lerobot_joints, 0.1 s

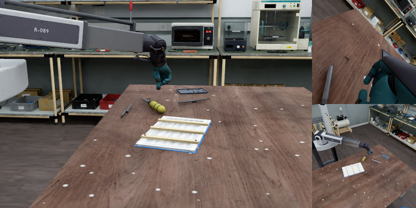R joints -48 81 238 18 -55 -47, 534 615 822, 9 -12 -99, 6 99 -12, 0, tips 17 34 104, 19 62 104, 6 36 87, -9 31 78, -18 32 70. Torso joints 645. Base. Camera 647 -892 1165, -8 96 -26, 100 8 0
{"j1.pos": -47.9, "j2.pos": 81.2, "j3.pos": 237.7, "j4.pos": 18.1, "j5.pos": -55.4, "j6.pos": -47.4, "grip.pos": 0, "thumb_x.pos": 17.3, "thumb_y.pos": 34.4, "thumb_z.pos": 103.7, "index_x.pos": 18.6, "index_y.pos": 61.7, "index_z.pos": 104.3, "middle_x.pos": 6.4, "middle_y.pos": 36.0, "middle_z.pos": 86.7, "ring_x.pos": -8.5, "ring_y.pos": 31.3, "ring_z.pos": 78.1, "little_x.pos": -18.1, "little_y.pos": 32.5, "little_z.pos": 70.2, "t1.pos": 645.0, "forward.pos": 0.0, "left.pos": 0.0, "turn_left.pos": 0.0}

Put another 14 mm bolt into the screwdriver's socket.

{"j1.pos": -50.8, "j2.pos": 81.3, "j3.pos": 264.1, "j4.pos": 18.1, "j5.pos": -55.5, "j6.pos": -47.5, "grip.pos": 0, "thumb_x.pos": 17.7, "thumb_y.pos": 34.3, "thumb_z.pos": 103.0, "index_x.pos": 18.3, "index_y.pos": 61.8, "index_z.pos": 104.8, "middle_x.pos": 6.4, "middle_y.pos": 35.9, "middle_z.pos": 87.2, "ring_x.pos": -8.6, "ring_y.pos": 31.6, "ring_z.pos": 78.0, "little_x.pos": -18.3, "little_y.pos": 32.9, "little_z.pos": 71.0, "t1.pos": 645.0, "forward.pos": 0.0, "left.pos": 0.0, "turn_left.pos": 0.0}
